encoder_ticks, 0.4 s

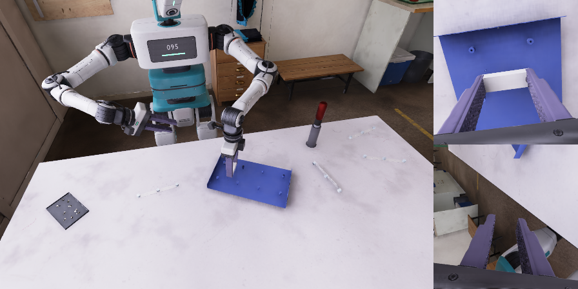R joints 72 51 -80 101 -49 63 29, 396 -50 182, -26 80 -55, -2 -57 -82, 32. L joints 77 26 -83 69 -101 87 -76, 562 172 55, -1 0 -100, -88 48 1, 60. Torso joints 331. Base. Camera 1214 23 801, -73 10 -68, 17 98 -4
2869,2629,1143,3199,1495,2769,2375,32,2927,2343,1098,2830,903,3041,1178,60,331,0,0,2048

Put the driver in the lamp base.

2869,2628,1143,3199,1495,2769,2375,32,2911,2341,1092,2825,893,3019,1178,50,331,0,0,2048
